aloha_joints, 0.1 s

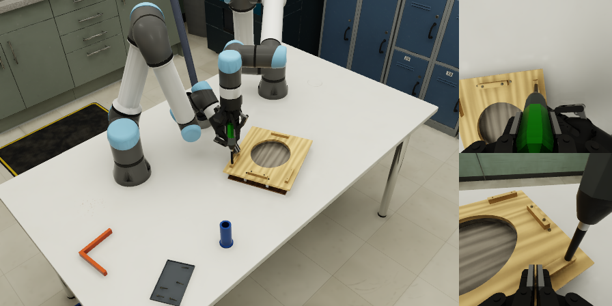R joints 59 22 145 195 138 54, 311 -86 85, 80 -11 -59, -13 -99 0, 2. L joints 50 18 86 105 90 -25, 349 -138 228, 1 -2 -100, -97 -26 0, 30. Camera 1286 -1002 1202, -56 51 -65, 69 72 -3
[0.875, 0.319, 1.509, 1.835, 1.567, -0.438, 0.35, 1.034, 0.378, 2.523, 3.401, 2.408, 0.937, 0.02]

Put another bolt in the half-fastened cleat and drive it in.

[0.876, 0.319, 1.515, 1.843, 1.571, -0.437, 0.22, 1.033, 0.378, 2.523, 3.401, 2.408, 0.937, 0.07]
